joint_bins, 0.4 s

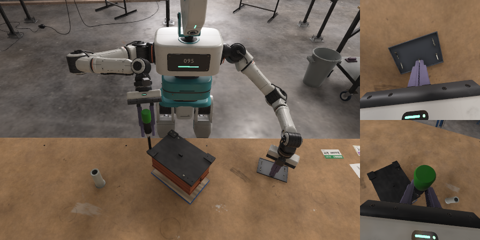R joints 107 52 -86 125 -109 81 -114, 511 -170 1087, 65 10 -76, 15 -99 0, 30. L joints 38 46 -29 75 -126 95 156, 508 427 775, 3 -1 -100, 53 85 0, 1. Torso joints 350. Base. Camera 1087 -64 1767, -69 2 -72, 1 100 2

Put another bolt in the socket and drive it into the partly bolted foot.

128 128 128 128 128 128 128 1 133 125 125 122 127 132 126 0 128 128 128 128
